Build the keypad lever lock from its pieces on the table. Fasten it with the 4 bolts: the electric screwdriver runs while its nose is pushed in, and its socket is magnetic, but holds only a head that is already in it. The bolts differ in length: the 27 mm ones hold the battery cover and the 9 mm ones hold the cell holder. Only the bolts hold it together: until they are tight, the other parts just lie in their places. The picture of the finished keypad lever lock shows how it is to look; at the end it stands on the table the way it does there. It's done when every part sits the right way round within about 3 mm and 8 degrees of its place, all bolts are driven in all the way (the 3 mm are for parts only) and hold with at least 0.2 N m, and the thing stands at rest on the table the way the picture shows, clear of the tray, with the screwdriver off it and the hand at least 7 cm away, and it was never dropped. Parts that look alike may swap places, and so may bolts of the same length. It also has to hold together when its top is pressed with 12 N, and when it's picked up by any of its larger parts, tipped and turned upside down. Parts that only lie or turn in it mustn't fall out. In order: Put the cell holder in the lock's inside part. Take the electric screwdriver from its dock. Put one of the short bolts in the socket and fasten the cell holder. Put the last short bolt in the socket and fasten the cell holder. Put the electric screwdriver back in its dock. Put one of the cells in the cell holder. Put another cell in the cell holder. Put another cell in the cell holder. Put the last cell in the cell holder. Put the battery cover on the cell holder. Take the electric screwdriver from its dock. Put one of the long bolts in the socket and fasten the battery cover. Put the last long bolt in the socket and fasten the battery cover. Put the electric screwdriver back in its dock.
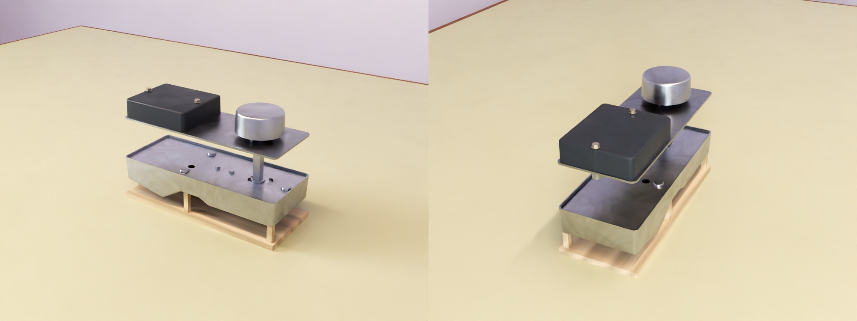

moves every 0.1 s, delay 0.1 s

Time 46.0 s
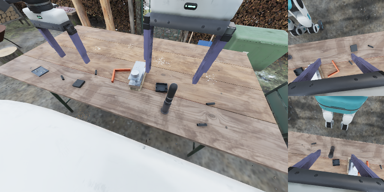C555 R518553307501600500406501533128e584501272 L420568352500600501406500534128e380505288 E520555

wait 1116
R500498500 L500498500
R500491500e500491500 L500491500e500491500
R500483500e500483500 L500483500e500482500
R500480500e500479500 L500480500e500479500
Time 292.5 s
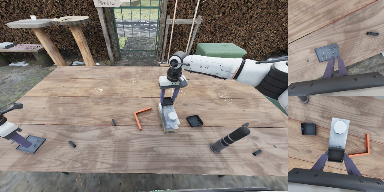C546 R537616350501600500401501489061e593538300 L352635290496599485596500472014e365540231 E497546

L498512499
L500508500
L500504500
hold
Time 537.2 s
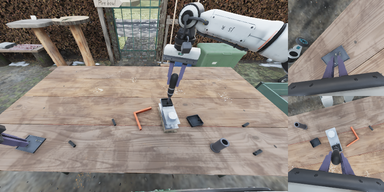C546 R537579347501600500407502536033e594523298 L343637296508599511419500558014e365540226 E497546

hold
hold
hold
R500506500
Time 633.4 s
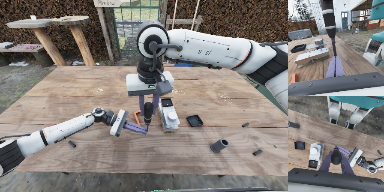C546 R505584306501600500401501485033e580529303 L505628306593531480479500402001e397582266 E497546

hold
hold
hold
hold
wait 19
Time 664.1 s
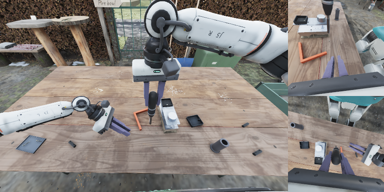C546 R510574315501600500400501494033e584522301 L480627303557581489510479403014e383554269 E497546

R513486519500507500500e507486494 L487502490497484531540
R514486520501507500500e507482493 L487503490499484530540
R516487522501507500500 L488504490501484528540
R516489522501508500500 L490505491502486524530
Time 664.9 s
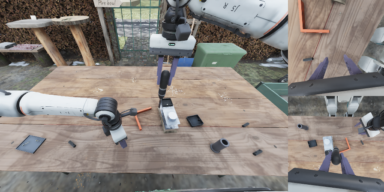C546 R523565335501600499401502517033e588516299 L473631296499600500552501415066e401545287 E497546

R514496523501508500500 L500507499500500500500
R515497523500507500500 L500503500
R517500523500506500500 L501501500
R516504522501506500500
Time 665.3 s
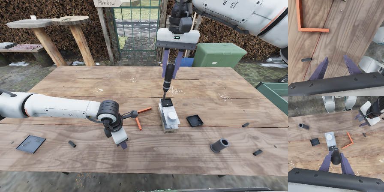C546 R530565345501600499404501527033e588516299 L473633296499600500552501415066e401547287 E497546

R515506521501506500500 L500500500
R512509518500505500500
R508512514500504500500
R505513509
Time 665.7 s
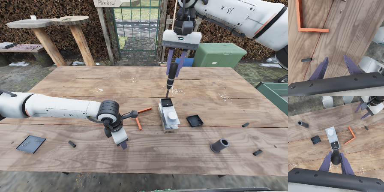C546 R536570354501600499406501535033e587519300 L473634296499600500552500415066e401547287 E497546

R503511505501501500500
R502509503
R500506501500501500500
R500503500
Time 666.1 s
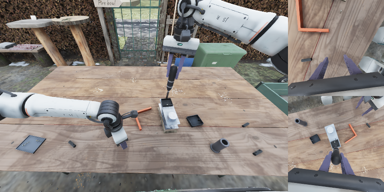C546 R536574355501600500407501536033e588521300 L473633296499600500552500415066e401547287 E497546

R500501500
hold
R500499499
hold
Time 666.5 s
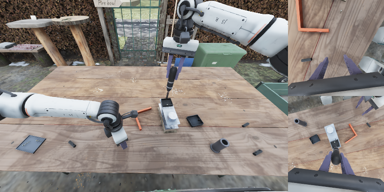C546 R536575355501600500407501536033e588521300 L473633296499600500552500415066e401547287 E497546

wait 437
L501499500
L505496501500501500500
L511492503499503501494
L521487507499507502500
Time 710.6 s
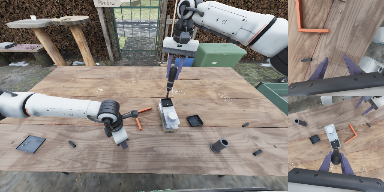C546 R536574355501600500407501536033e588521300 L475632297499600500551500414066e404546289 E497546

L532485510499510502500
L541488513499513503500
L548491516499516504494
L550496516499517504500
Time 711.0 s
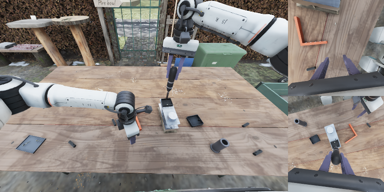C546 R536574355501600500407501536033e588521300 L490627302494600498536500407054e424544297 E497546

L549502515499517504494
L545509514499516504500
L540514513500514503494
L530517511501510502500
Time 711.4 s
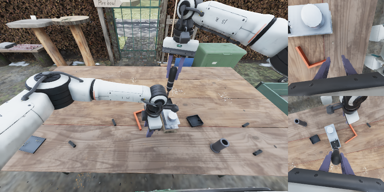C546 R536575355501600500407501536033e588521300 L513629309486599498509499400042e450547299 E497546

L519519507501506501494
L508518505501503500500
L502514502501501499494
L500509501
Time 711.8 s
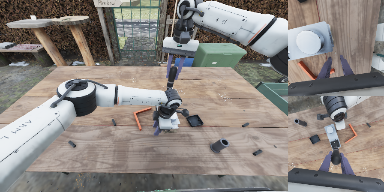C546 R536575355501600500407501536033e588521300 L518636311484599499503500400030e457551297 E497546

L500505501501500499494
hold
L499501500500500500494
hold
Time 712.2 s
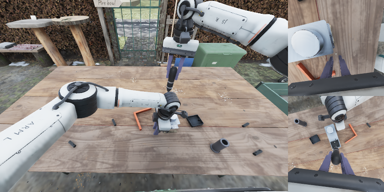C546 R536575355501600500407501536033e588521300 L518638312485599500503500400018e457552297 E497546

L500500500500500500496
hold
hold
hold
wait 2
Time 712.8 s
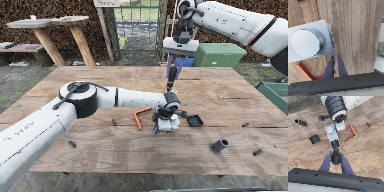C546 R536575355501600500407501536033e588521300 L518638312485599500503500400014e457552297 E497546

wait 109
L500500499500500500496
L500501499
L500503500500501500500
L500504500500502500506
L500505499500502500500
L500506499500502500500
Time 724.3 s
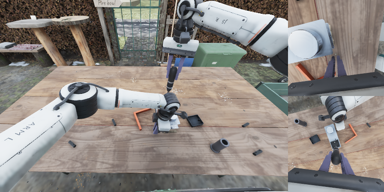C546 R536575355501600500407501536033e588521300 L518640312485599500501500400009e457552296 E497546

L500506500500502500500
L500506500500502500500
L499505500
L499504500
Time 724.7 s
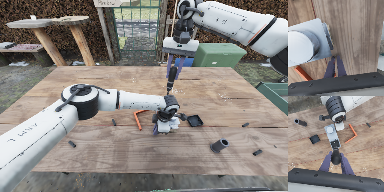C546 R536575355501600500407501536033e588521300 L518642311485599500498500400010e458554296 E497546

L500503500
L501503499
L501503499
L500502500
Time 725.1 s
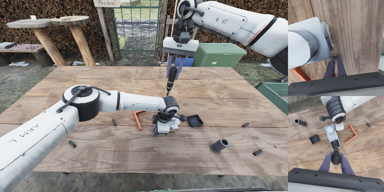C546 R536575355501600500407501536033e588521300 L518644311485599500498500400010e458554296 E497546

L500500500
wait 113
L500500500500500500497
hold
hold
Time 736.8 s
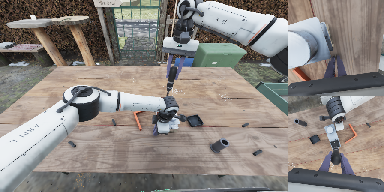C546 R536575355501600500407501536033e588521300 L518644311485599500498500400003e458554296 E497546

L500500500500500500497
hold
hold
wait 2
L500500500501500500504
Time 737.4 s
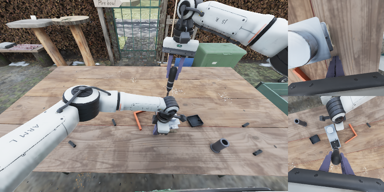C546 R536575355501600500407501536033e588521300 L518644311485599500498500400001e458554296 E497546

hold
L500500500500500500500
hold
hold
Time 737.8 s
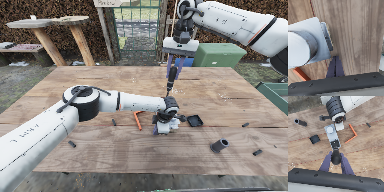C546 R536575355501600500407501536033e588521300 L518644311485599501498500400002e458554296 E497546

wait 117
R499497499 L500499500
R497494497500501500500 L500498499
R493488492500504500500 L500494499500500498500
R488482484500507500500 L499490499499501495500
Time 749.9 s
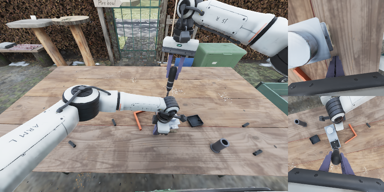C546 R535573354501600499407501538033e588520300 L518643311485599501498500400002e457554296 E497546

R482479476500510500500 L496487499497501490500
R477479469500513500500 L492484498496502483500
R474481463500515500500e498483496 L490483497495503475500
R472484459499517500500e498478494 L488484497494503469500
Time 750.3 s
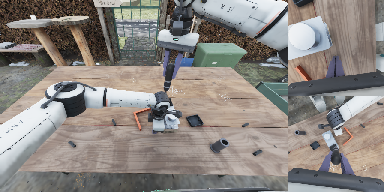C546 R525564341501600500417501556033e587514298 L515636311512599496494497400002e435553298 E497546

R472487458499518500500 L487486496493503466500
R471490459499518500500 L487487496494503465500
R471494460499518501500 L487487497495503465500
R472498460500517501500e489488497 L487487497495503465500
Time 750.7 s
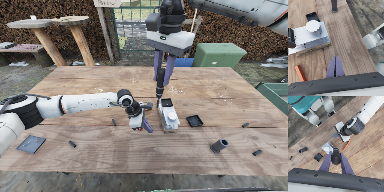C546 R513560323501600499436501577033e584508297 L509630309559579486486493401002e404564284 E497546

R475503463500514500500 L486487497495502465500
R479509468499511500500 L483486497496502465500
R485513477499508501500 L481485498496501465500
R492515488499505500500 L482485497496501467500
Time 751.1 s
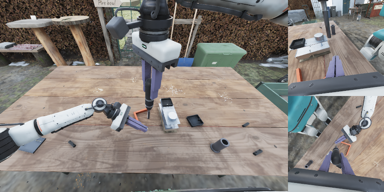C546 R505562310501600499449501586033e579505297 L502625308588544480480495402002e395579266 E497546

R496513495 L487487496497501472500
R498510499 L494490496498500480500
R499507500 L502493495499500488500
R500504500 L508497495499500494500
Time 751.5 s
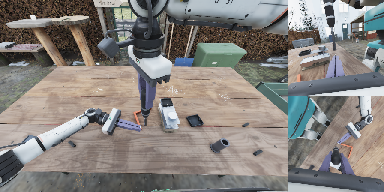C546 R503568308501600499452502588033e578507298 L497620306597509479479499402002e398588259 E497546

L511499496
R500500500 L511501497
R500499500 L509501498
L506501498
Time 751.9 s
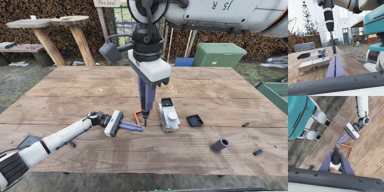C546 R503569308501600499452502588033e578507298 L502619305598505479479499402002e400590259 E497546

L504500499
hold
L500500500
hold
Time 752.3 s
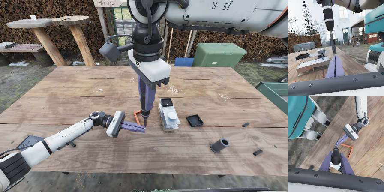C546 R503569308501600499452502588033e578507298 L503620305598506479479499402002e400590259 E497546

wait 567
R500500500
R500501500
R499503499
R499504498
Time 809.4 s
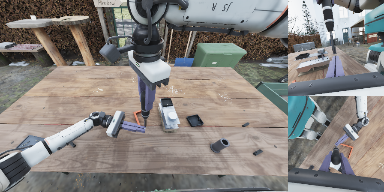C546 R503570308501600499452502588033e578508299 L503620305598506479479499402002e400590259 E497546

R499504498
R499504498
R499504498
R499503499
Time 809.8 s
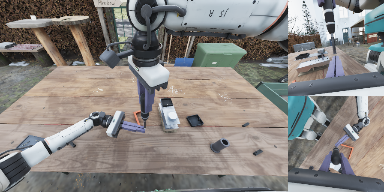C546 R502572307501600499452502588033e578508299 L503620305598506479479499402002e400590259 E497546

R499502500
R500501500
R500500499
hold
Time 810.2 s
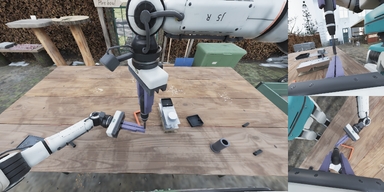C546 R502573307501600499452502588033e578509299 L503619305598506479479499402002e400590259 E497546

R500499500
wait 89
R500500500
R500501500
R500501500
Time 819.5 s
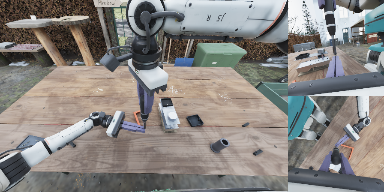C546 R502574307501600499452502588033e578509299 L503620305598506479479499402002e400590259 E497546

R500501500501496501500
R500501500501488501500 L500499500
R500501500500483500500
R499501500500483500500
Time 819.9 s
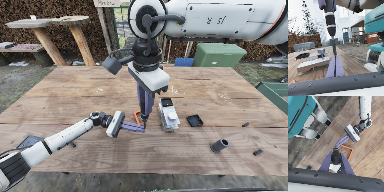C546 R502574307501600499439501579033e578511300 L503620305598506479479499402002e400590259 E497546

R499501500500483500500
R500500500500483500500
R500500500500483500500
R500501500500482501500
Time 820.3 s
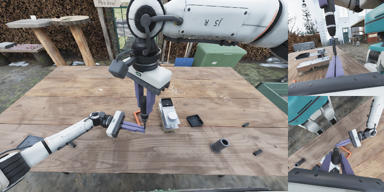C546 R502574306501600499420502560033e578512300 L503620305598506479479499402002e400590259 E497546

R500500500500482501500
R499500500500483500500
R499500500500483500500
R499500499500483501500
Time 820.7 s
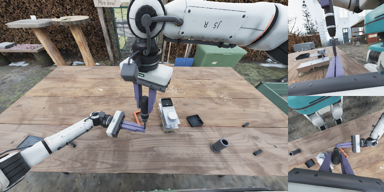C546 R501574306502600500407502536033e577514301 L503619305598506479479499402001e400590259 E497546

R500500499500483501500
R500500500500483501500
R499500500500483500500
R499500500500483500500
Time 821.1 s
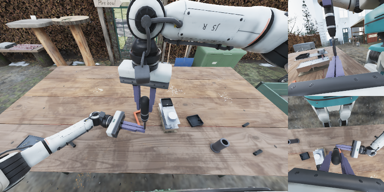C546 R501574305501600500401501513033e577516302 L503619305598506479479499402002e400590259 E497546

R500500500500483501500
R500500500500483501500
R500500500500487500500
hold
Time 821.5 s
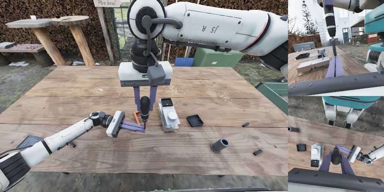C546 R501575305501600500401501488033e577518302 L503619305598506479479499402001e400590259 E497546

hold
R500501500
hold
hold
hold
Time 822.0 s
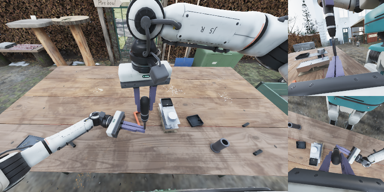C546 R501575305502600500401502485033e577518302 L503620305598506479479499402002e400590259 E497546

hold
Re497527506
hold
R500501500
hold
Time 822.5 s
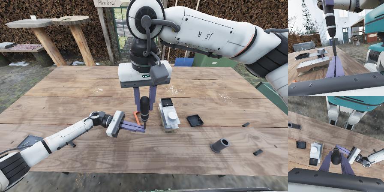C546 R501574305501600500401502485033e576524304 L503619305598506479479499402002e400590259 E497546

hold
hold
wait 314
L500500500500501500514
L500500500500501500512
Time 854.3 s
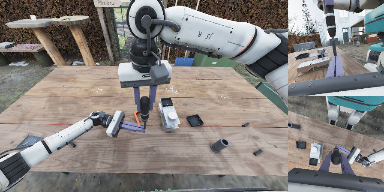C546 R501574305502600501401502485033e576524304 L503619305597506479479499402002e400590260 E497546

L500499500500500499500
hold
hold
R500498500e501495499 L499502500
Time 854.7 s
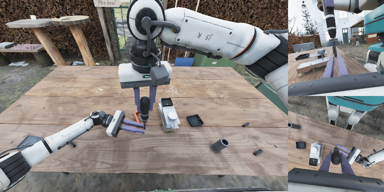C546 R501575305501600500401501485033e576524304 L503619305598505478478500402014e400590260 E497546

R500497500 L496501500
Re502491498 L491500501
L485500502
L478497505500500501500
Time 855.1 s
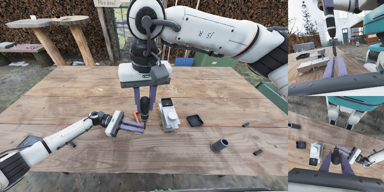C546 R501574305501600500401501485033e576521303 L499619305598505479479500402014e399589259 E497546

L472495507500500503500
R502497503e503496499 L468495507498500507500
R504494506500501500500 L467497508496499512500
R507491510500502500500 L470501510495498520500
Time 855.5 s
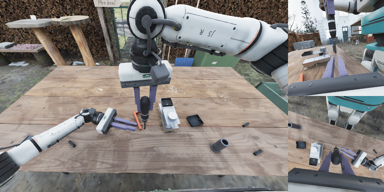C546 R502574306501600500401501486033e577520303 L487617308597513479479496402014e391582258 E497546

R510489514500503500500 L473505512494497526540
R513488518500505500500e511491496 L475506512493495530540
R515489521500506500500e513485493 L477508511493493532540
R516490523500507500500 L478509511494492532540
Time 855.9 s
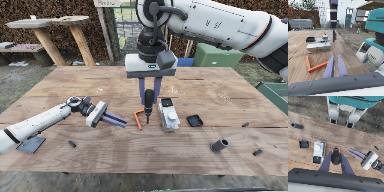C546 R507570313501600500400501492033e582517301 L475619313585549482491480402029e383567262 E497546

R516491523501507500500 L479509512495490532527
R516492522501507500500 L479507513496489532500
R517493521500508500500 L478507513497488532500e507473521
R517494522500508500500 L476508514498487531500
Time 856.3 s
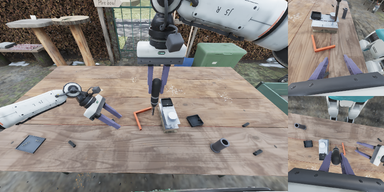C546 R515566324501600500400501505033e586516299 L464623319549586490522476405066e384555269 E497546

R517495523501508500500 L474509514500486530500
R516496523501508500500 L475511513502486528500
R516496523500508500500 L478512512503488525500
R516497523500508500500 L484514509502491519500
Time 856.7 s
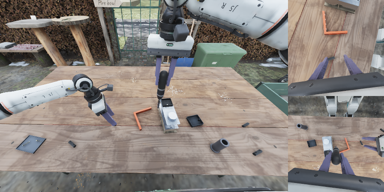C546 R522565335501600500401501517033e587516299 L454627325511599498548493412066e391550278 E497546

R516499523501508500500 L490515506502494512500
R516501522501508500500 L495513503501497506500
R515502522500507500500 L499510500
R516504523500506500500 L500507499
